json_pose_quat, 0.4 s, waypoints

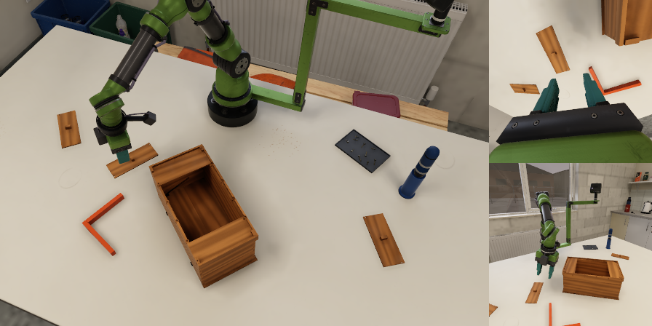R 389 -163 165, -9 -18 -98, 67 72 -19, 48. Camera 871 370 1014, -54 -20 -82, -36 93 1
{"arm": {"position": [0.389, -0.163, 0.165], "rotation": [0.009, -0.361, -0.927, 0.099], "gripper": 0.048}}

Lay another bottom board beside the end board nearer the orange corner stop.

{"arm": {"position": [0.359, -0.249, 0.135], "rotation": [0.032, -0.375, -0.925, 0.058], "gripper": 0.040}}
